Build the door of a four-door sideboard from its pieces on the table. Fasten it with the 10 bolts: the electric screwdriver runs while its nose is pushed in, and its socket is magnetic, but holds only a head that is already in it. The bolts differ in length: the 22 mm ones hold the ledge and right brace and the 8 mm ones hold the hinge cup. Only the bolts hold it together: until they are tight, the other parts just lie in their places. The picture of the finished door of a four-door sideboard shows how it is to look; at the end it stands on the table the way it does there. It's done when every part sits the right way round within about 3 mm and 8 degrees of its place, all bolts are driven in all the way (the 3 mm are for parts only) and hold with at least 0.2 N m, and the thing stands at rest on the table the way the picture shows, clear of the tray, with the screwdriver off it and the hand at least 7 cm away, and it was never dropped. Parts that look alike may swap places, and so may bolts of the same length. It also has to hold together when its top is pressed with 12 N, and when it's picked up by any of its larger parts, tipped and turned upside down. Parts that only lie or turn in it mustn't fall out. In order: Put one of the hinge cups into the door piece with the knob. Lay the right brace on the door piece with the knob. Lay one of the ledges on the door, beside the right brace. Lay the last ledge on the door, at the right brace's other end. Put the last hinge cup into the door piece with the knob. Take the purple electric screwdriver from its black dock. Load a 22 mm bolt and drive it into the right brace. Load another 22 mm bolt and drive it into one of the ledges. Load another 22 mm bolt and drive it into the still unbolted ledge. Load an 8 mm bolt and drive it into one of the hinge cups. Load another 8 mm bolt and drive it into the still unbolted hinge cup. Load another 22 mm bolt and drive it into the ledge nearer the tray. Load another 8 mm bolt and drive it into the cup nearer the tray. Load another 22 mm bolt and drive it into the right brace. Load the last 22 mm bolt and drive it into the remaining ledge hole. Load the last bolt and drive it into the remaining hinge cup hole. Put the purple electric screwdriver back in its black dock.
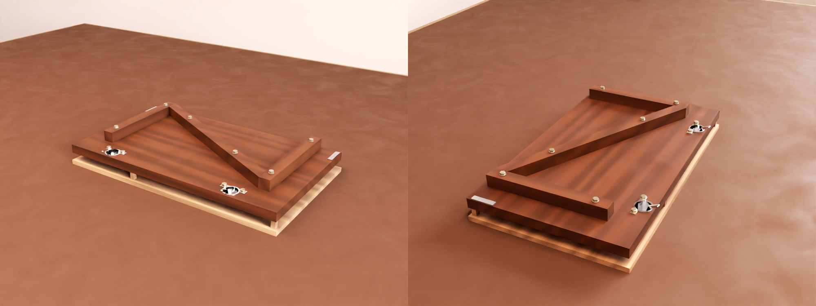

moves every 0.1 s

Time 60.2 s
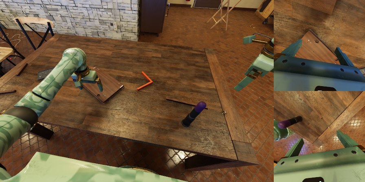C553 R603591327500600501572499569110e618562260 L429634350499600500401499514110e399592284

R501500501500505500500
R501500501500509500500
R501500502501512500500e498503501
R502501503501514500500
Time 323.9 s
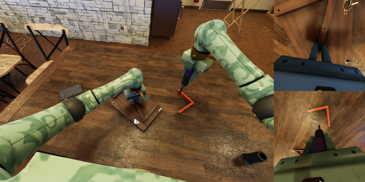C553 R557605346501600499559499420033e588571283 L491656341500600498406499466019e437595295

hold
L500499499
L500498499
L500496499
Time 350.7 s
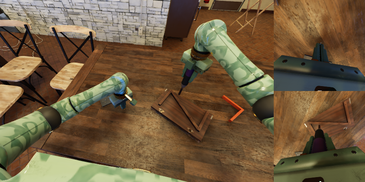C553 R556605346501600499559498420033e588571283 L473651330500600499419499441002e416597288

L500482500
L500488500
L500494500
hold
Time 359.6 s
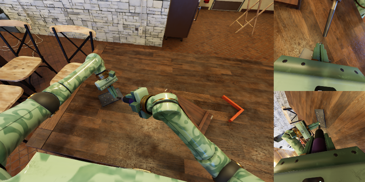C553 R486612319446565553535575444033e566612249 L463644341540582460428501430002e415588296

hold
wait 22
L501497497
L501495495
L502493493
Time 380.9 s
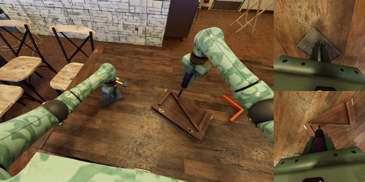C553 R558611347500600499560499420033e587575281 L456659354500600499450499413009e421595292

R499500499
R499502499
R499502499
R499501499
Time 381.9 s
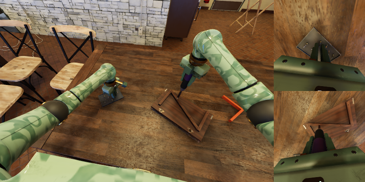C553 R558613347501600499560499420033e587576281 L456659354500600499450499413009e421595292

R500502500
R501503499
R501504499
R501504499
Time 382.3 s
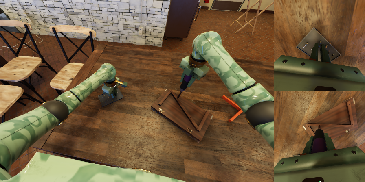C553 R558615347500600499560499420033e586577280 L456659354500600499450499413009e421595292

R500502499
R500500500
R500499500
hold
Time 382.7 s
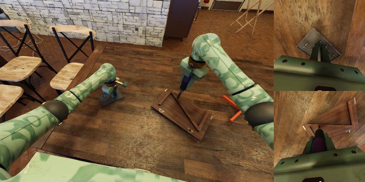C553 R558616347500600499560499420033e586578280 L456659354500600499450499413009e421595292

hold
hold
hold
R500499499
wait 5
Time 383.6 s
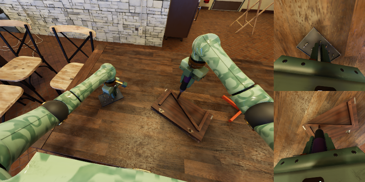C553 R558616347500600499560499420033e586578280 L456659354500600499450499413009e421595292

hold
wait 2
R500499500500500499500
hold
hold
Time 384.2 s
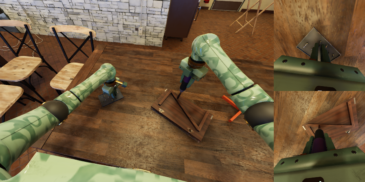C553 R558616347501600499560499420033e586578280 L456659354500600499450499413009e421595292

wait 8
R500500499
R500502499
R500503499
R500504499
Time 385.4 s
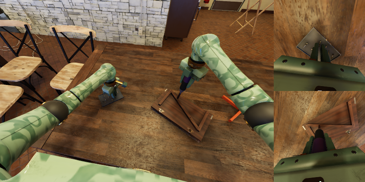C553 R558617347501600499560499420033e586578280 L456659354500600499450499413009e421595292

hold
R501503500
hold
hold
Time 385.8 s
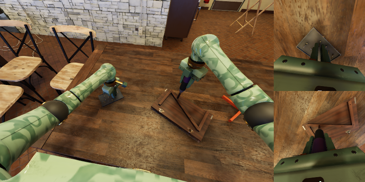C553 R558617347500600499560499420033e586578280 L456659354500600499450499413009e421595292

hold
R501503499e506496499
R501504499
L500501500
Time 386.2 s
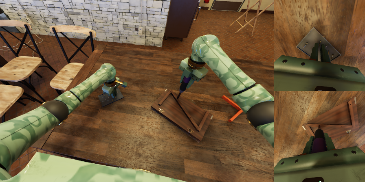C553 R558617347500600499560499420033e587577281 L456659354500600499450499413009e421595292

R500504500 L499502500
R500505500 L499503499500499501500
L499504499
L500505499500499500500
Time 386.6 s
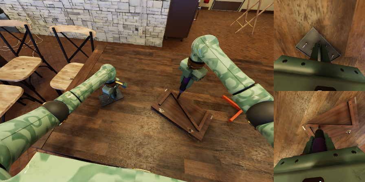C553 R558618347501600499560499420033e587577281 L456661354499600499451499413009e422595292

R501504499 L500505500
R501505499 L500504500
L501503500
L501504500
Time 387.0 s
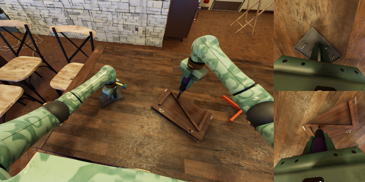C553 R558618347500600499560499420033e587577281 L456663354500600499452499412009e422596292

L500503500
L500502500
R500505499 L500502500
L500500500
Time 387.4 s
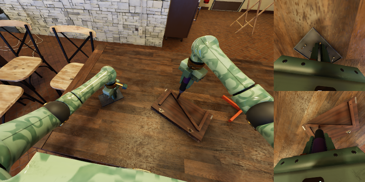C552 R558618347500600499560499420033e587577281 L456663354500600499452499412009e422596292

hold
hold
hold
hold
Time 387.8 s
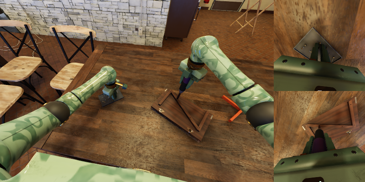C553 R558618347501600499560499420033e587577280 L456663354500600499452499412009e422596292

R501504500
hold
R501505500
hold
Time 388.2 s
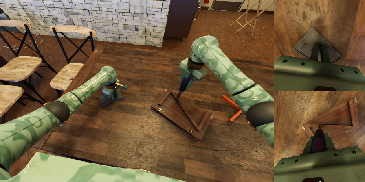C553 R558618347500600499560499420033e587577281 L456663354500600499452499412009e422596292

hold
hold
hold
R500505499
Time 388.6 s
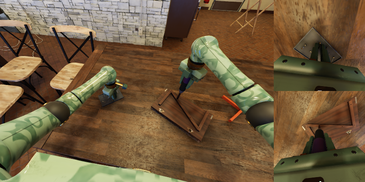C553 R558618347500600499560499420033e587577281 L456663354500600499452499412009e422596292

hold
hold
hold
hold
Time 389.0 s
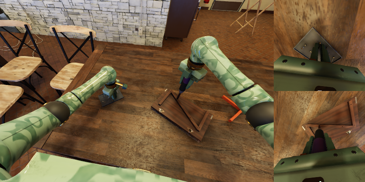C553 R558618347501600499560499420033e587577280 L456663354500600499452499412009e422596292

hold
R501505500
hold
hold
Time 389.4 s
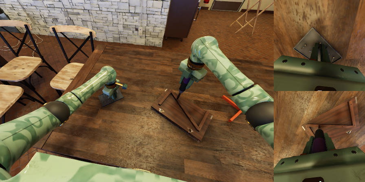C553 R558619347500600499560499420033e587577281 L456663354500600499452499412009e422596292

hold
hold
hold
R500505499
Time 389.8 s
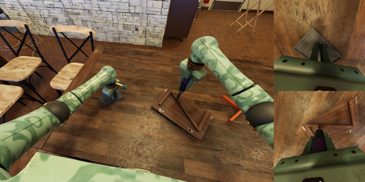C553 R558619347500600499560499420033e587578280 L456663354500600499452499412009e422596292

hold
hold
hold
hold
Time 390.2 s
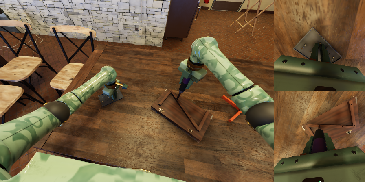C553 R558619347501600499560499420033e587578280 L456663354500600499452499412009e422596292

L500500500500500500491
R501505500
hold
hold
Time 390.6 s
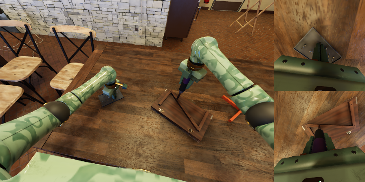C553 R558619347500600499560499420033e587578280 L456663354500600499452499412002e422596292

L501498501
L501494501
L501488501
L500482500
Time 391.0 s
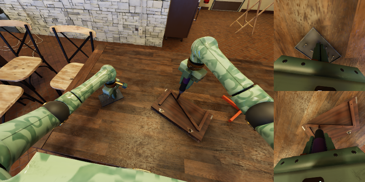C553 R558619347500600499560499420033e587578280 L456661354500600499452499412002e422596292

L500482501
L500487501
L501492501
hold
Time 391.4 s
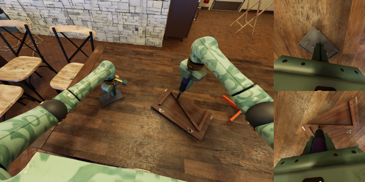C553 R558619347500600499560499420033e587578280 L456655354500600499452499412002e420595293

hold
hold
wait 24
R500504499
R500501499
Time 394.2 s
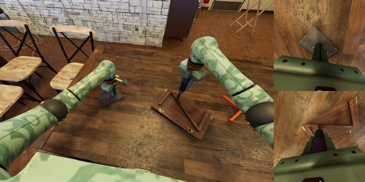C553 R558619347501600499560499420033e587578280 L456655354500600499452499412002e420595293

R501498498501500500500
R504499494504500503500
R507501489508500505500
R509502486510500507500
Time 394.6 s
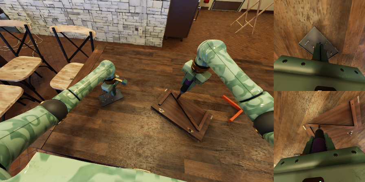C553 R560618344495600508560510420033e592580276 L456655354500600499452499412002e420595293

R510503486510500508500
R510504486510501508500
R510505485510500508500
R509504487509500507500
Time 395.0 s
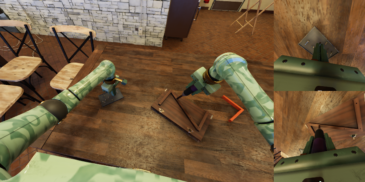C553 R564619338481595526556532424033e602588260 L456655354500600499452499412002e420594293

R508503490506500506500
R505496492503500503500
R503489494502500502500
R501483496502500501500
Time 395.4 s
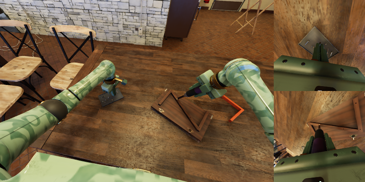C553 R566617335477592531554539426033e606590252 L456655354500600499452499412002e420594292

R500482498
R500485499
R500490500
R500495499
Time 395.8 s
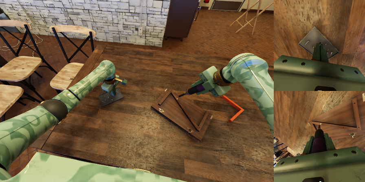C553 R566612335477592532554539426033e607587253 L456655354500600499452499412002e420594292

hold
hold
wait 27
R499498499501500501500e497504499
R494498499502500502500 L505498499500500497500
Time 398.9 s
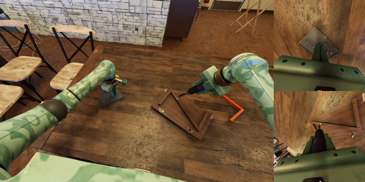C553 R566612335476592532554540426033e607588253 L456655354500600499452499412002e420594292

R486499497503500504500 L513497498500501494500
R473499495505501508500 L526495497500501489500
R461500493507501512500 L538492496501502483500
R452501491509501514500 L547490495501502479500
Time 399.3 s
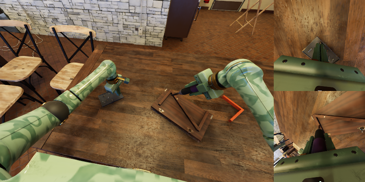C553 R555612333466586539548551429033e604593250 L467653353516599499451507413002e422596292

R448501489510501515500e476530480 L552489494501502476500
R449500489510500515500 L553487494502502475500
R454499491509500514500 L552486495502502476500
R466499493507500511500 L549487495502502477500
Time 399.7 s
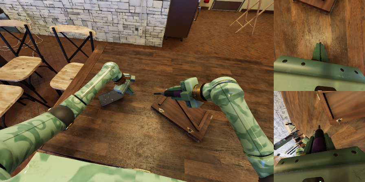C553 R534612329450571550535569437033e593605242 L490648351549587500454526415002e427600289

R478499496504500507500 L545489495502502479500
R489499498502500504500 L534491495502501484500
Re494503497 L522493497501500490500
L510496498500500495500
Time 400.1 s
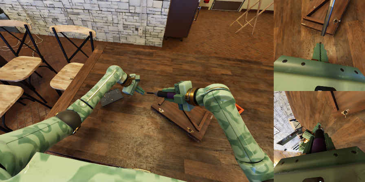C553 R528612328445565553529574439033e589608239 L506644349568573501460538417002e432602286

L503499499
hold
hold
hold
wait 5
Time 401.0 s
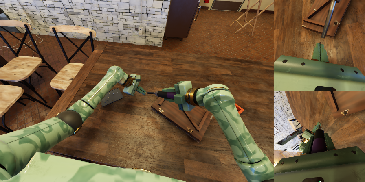C553 R528612328445565553529574439033e589608239 L507644349569572500460538417002e433602286

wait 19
L500497498
L501495497
L501493495
L501491493
